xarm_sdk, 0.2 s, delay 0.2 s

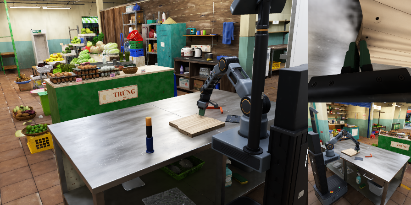R 586 -117 805, 15 9 -98, -49 87 0, 6. Base. Camera -700 1111 1415, 81 -51 -28, -54 -84 -4
arm.set_servo_cartesian([585.9, -117.3, 805.0, -179.9, 10.2, -150.5])
arm.set_gripper_position(55)
base.move(0.0, 0.0, 0.0)

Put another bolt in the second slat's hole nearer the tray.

arm.set_servo_cartesian([584.4, -117.6, 802.3, -179.9, 10.1, -150.6])
arm.set_gripper_position(190)
